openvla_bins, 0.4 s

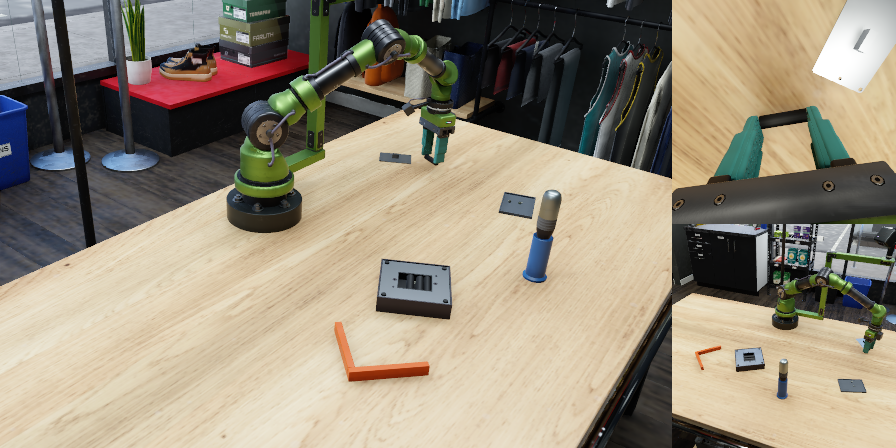R 260 -187 1830, -5 88 48, -46 -45 77, 48. Camera 732, 5 -88 -48

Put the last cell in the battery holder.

148 141 82 129 137 133 102
